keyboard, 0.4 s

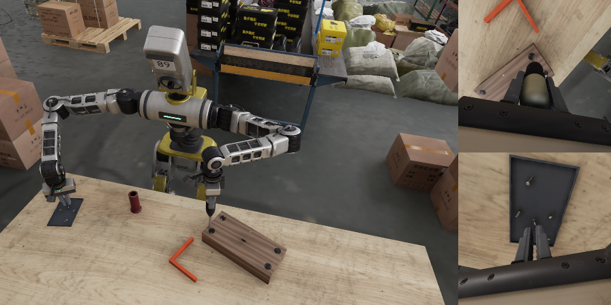R -627 1039 837, -2 100 7, -93 1 -38, 7. L -8 837 709, 0 100 1, -12 -1 99, 36. Base. Camera 1077, 5 65 76, 100 -7 0

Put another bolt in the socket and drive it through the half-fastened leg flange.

L> a1 r1 s2 x10
